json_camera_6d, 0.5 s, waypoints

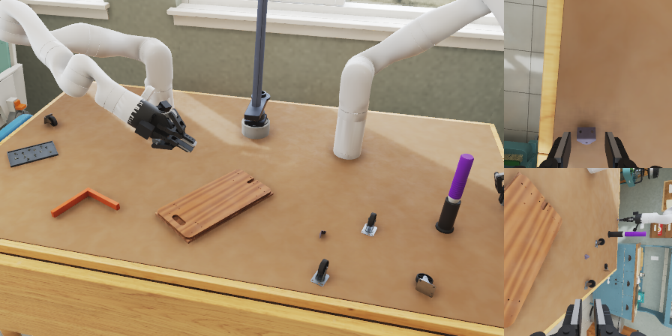R -170 -66 1200, 84 53 13, 49 -64 -59, 13. L 732 84 1315, 0 82 58, -99 -6 8, 36. Camera 868, 0 -82 -57
{"right": {"position": [-0.170, -0.066, 1.200], "rotation": [0.226, -0.557, 0.799, 0.494, -0.641, -0.587], "gripper": 0.013}, "left": {"position": [0.732, 0.084, 1.315], "rotation": [-0.104, 0.573, -0.813, -0.995, -0.063, 0.083], "gripper": 0.036}}

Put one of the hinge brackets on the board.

{"right": {"position": [-0.171, -0.065, 1.200], "rotation": [0.226, -0.557, 0.799, 0.494, -0.641, -0.587], "gripper": 0.013}, "left": {"position": [0.734, 0.101, 1.327], "rotation": [-0.097, 0.572, -0.814, -0.995, -0.058, 0.078], "gripper": 0.036}}
